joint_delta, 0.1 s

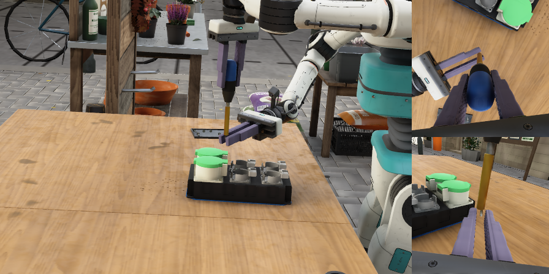R joints 46 44 -100 97 -95 -27 -31, 475 -13 844, 59 79 -17, 80 -60 0, 14. L joints 89 13 -83 85 88 -92 20, 480 -6 1005, 4 -9 -100, 78 62 -2, 36. Torso joints 403. Base. Camera 337 1789 1363, 10 -96 -27, -99 -12 6

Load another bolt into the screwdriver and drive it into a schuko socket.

R500500500500500500500511 L501500501501501499500490 B500500500
